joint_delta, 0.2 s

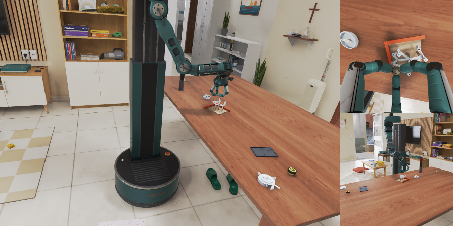R joints -71 24 76 46 -95 100, 129 441 101, -11 2 -99, 92 -38 -10, 20, tips 0 -19 135, 15 9 135, -16 9 135. Torso joints 740. Base. Camera 1340 -361 627, -84 32 -44, 32 94 8

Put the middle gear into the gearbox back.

R502506451510524454485t500504498i495499498m504499498 B500500500
